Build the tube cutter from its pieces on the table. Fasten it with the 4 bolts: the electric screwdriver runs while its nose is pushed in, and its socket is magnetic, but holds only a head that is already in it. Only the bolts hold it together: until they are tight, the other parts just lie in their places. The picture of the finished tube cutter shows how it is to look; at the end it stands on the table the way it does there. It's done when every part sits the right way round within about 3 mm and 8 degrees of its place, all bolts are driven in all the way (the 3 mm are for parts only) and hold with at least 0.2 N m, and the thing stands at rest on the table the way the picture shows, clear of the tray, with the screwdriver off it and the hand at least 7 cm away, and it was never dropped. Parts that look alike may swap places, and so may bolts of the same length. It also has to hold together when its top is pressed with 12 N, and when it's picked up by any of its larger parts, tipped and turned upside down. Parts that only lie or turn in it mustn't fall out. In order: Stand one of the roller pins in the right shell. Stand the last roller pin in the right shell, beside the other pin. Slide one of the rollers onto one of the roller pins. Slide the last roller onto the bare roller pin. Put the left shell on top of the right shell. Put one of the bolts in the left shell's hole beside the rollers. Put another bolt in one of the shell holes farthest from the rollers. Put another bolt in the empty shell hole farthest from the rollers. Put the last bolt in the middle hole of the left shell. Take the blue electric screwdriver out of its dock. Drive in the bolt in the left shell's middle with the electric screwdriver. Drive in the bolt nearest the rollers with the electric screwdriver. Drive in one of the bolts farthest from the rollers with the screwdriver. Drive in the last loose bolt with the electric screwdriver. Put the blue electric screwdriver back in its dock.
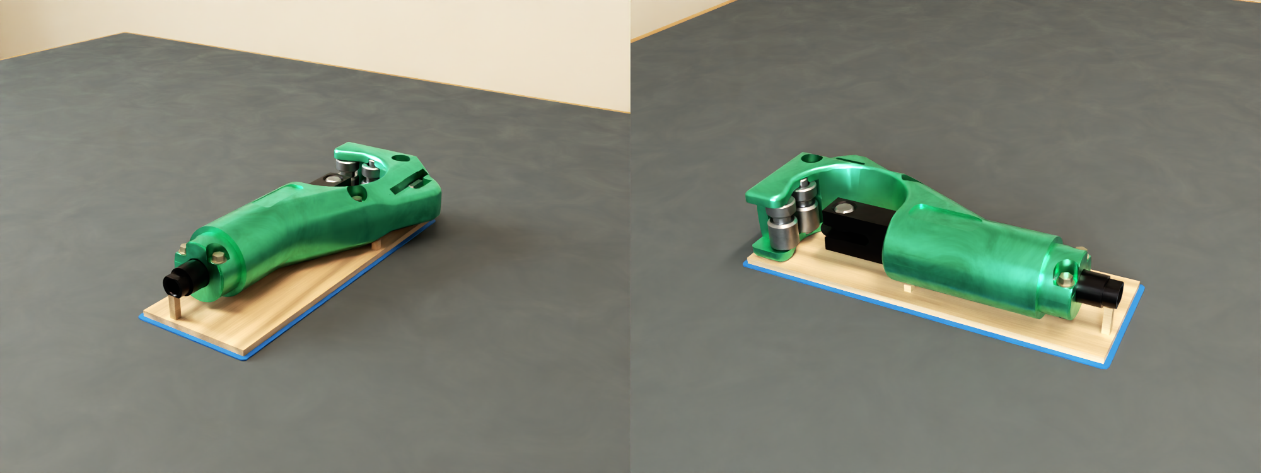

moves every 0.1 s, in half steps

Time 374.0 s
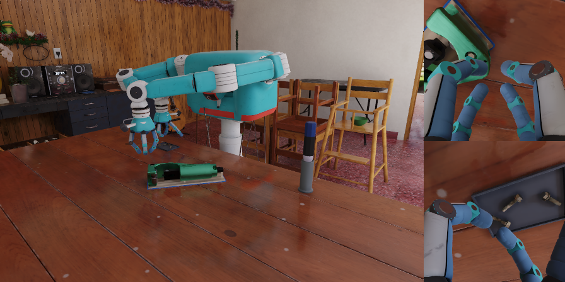C518 R438598599500600500470500405011t500488611i596500609m500512611r405500610e387533649 L438582500500600501404500473024t500519623i519500623m500481623r481500623e510520505

hold
R502498499 L501496502t500501500i501500500m500499500r499500500
R504502491500496500500 L510490507504502505500
R505508480500492500500 L522482519509504510500t500503500i503500500m500497500r497500500
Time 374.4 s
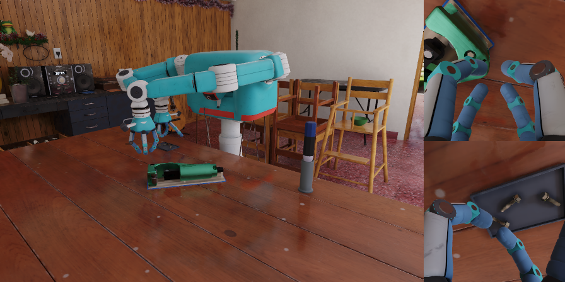C518 R439598598500600500471500404011t500488611i596500609m500512611r405500610e387533648 L439582501499600502404499473025t500519623i519500623m500481623r481500623e512520504

R505518480501492502500 L538470530515506516500t500503500i504500500m500497500r497500500
R503528489 L549458540519508523500t500503500m500497500r497500500
R505528494 L557452546522510527500t500505500i505500500m500495500r495500500
R504524499 L558452550523510529500t500503500i503500500m500497500r497500500
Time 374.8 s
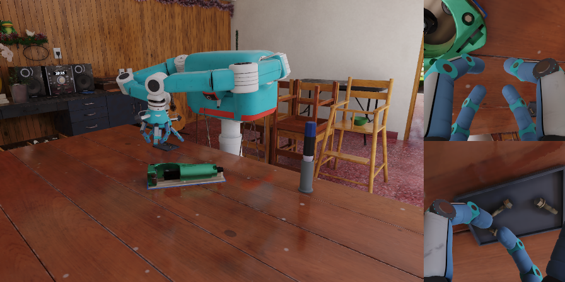C518 R439604595499600500474500403011t500488611i596500609m500512611r405500610e389537644 L448574509483597516403487478033t500523623i523500623m500477623r477500623e529518491

R502514501 L558450548523510529500t500505500i506500500m500494500r494500500
L556448548523510529500t500503500i503500500m500496500r496500500
L556448548521510529500t500506500i506500500m500493500r493500500
L555450546521510529500t500503500i503500500m500497500r497500500
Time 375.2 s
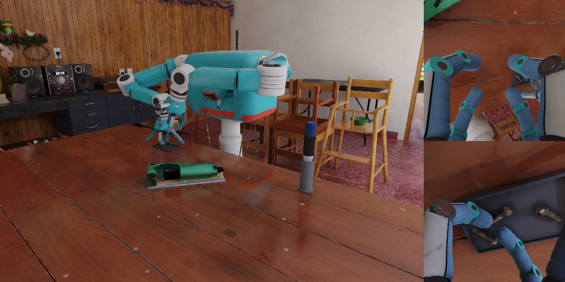C518 R440606595499600500474500403011t500488611i596500609m500512611r405500610e389539644 L460564520464587533407468482044t500529623i528500623m500471623r471500623e549520483

L557452546521510529500t500506500i506500500m500494500r494500500
L555458544519508528500t500503500i503500500m500497500r497500500
L542468536514506521500t500504500i505500500m500495500r495500500
L526478526510504514500
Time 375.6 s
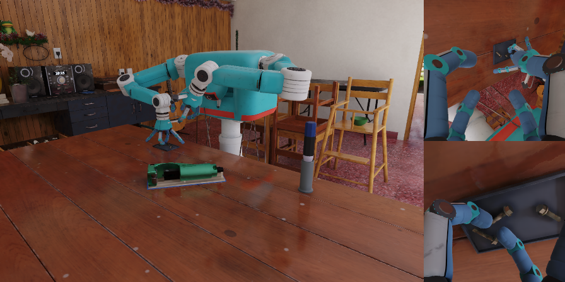C518 R440606595499600500474500403011t500488611i596500609m500512611r405500610e389539644 L471555529450573546414453482054t500534623i533500623m500466623r467500623e565523481

L512486513506502507500
hold
hold
hold
